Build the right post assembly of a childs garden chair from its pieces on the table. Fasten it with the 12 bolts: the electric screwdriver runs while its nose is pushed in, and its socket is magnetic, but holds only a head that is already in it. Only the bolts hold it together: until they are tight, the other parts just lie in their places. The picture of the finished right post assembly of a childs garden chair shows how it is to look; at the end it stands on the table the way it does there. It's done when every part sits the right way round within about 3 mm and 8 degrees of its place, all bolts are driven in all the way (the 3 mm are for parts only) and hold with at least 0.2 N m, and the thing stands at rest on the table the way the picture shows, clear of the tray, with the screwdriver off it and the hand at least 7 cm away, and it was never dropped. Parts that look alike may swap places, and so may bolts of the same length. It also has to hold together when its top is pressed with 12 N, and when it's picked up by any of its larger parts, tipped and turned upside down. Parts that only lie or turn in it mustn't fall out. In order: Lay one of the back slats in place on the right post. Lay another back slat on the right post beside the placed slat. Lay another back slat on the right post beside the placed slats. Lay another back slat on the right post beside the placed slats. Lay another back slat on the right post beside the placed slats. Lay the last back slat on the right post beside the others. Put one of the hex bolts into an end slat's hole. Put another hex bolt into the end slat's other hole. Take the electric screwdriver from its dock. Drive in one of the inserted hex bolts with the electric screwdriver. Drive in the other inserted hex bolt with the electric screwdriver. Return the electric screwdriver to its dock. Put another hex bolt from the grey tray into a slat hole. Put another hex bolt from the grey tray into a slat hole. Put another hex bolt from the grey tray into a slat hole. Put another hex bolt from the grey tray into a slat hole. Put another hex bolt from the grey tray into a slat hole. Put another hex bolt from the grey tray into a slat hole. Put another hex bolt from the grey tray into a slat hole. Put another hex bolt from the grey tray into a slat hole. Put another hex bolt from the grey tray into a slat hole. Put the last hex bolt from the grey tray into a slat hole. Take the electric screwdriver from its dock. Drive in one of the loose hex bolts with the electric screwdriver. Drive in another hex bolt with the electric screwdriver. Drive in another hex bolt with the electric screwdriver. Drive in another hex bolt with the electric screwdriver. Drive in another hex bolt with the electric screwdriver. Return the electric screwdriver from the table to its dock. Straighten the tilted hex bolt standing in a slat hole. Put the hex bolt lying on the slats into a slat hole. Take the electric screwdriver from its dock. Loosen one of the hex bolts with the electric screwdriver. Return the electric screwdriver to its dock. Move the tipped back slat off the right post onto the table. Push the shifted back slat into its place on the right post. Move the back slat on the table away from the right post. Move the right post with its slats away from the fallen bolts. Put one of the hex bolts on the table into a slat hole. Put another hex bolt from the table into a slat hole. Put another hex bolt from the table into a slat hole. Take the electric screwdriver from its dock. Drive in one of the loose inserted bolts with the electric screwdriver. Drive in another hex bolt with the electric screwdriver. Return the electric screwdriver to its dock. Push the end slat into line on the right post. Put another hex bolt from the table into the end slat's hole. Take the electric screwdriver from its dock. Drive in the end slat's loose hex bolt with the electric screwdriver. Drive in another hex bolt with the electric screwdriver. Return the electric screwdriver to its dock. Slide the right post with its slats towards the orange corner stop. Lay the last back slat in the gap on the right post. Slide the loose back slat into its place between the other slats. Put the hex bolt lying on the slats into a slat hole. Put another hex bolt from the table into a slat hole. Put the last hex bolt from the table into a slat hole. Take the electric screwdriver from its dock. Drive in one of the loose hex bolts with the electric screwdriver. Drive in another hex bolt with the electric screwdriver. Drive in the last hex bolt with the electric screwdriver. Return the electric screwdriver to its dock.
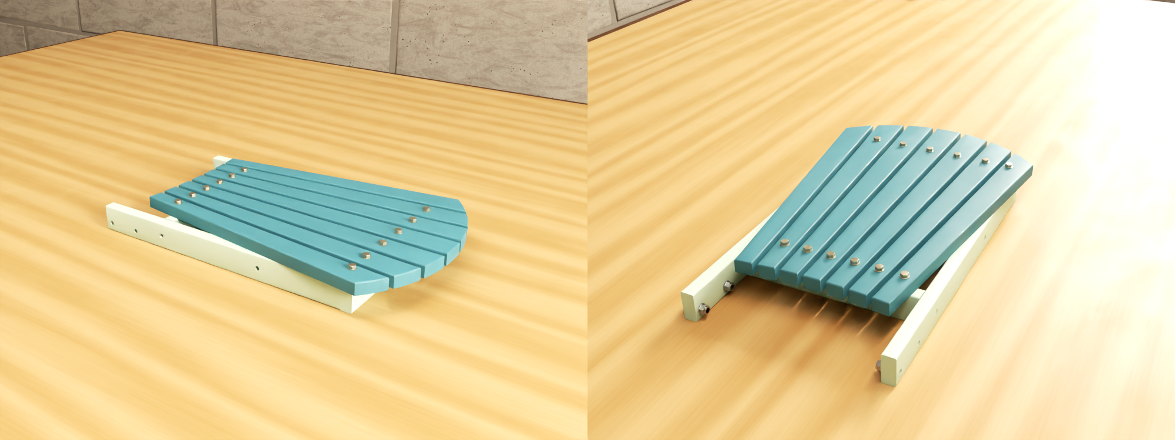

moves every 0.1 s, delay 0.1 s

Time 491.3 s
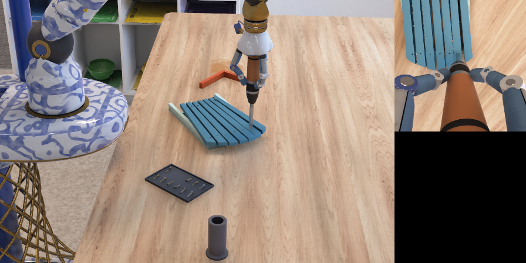C529 R538682648501600508600499493029t500476646i520511646m482510645e469584616

R500504500
R500506499
R500506500
Rm522486487
hold
